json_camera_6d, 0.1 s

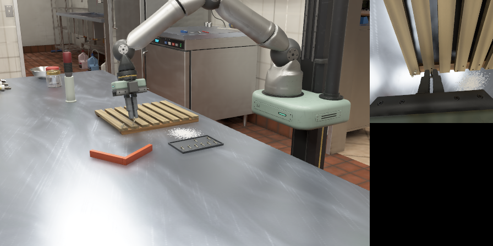R -179 -27 1423, 14 99 6, 87 -15 48, 6. Base. Camera 455, 0 -95 -30
{"arm": {"position": [-0.179, -0.027, 1.423], "rotation": [-0.482, 0.011, 0.876, 0.865, -0.151, 0.478], "gripper": 0.006}, "base": [0.000, 0.000, 0.000]}

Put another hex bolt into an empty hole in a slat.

{"arm": {"position": [-0.179, -0.026, 1.424], "rotation": [-0.482, 0.011, 0.876, 0.865, -0.151, 0.478], "gripper": 0.000}, "base": [0.000, 0.000, 0.000]}
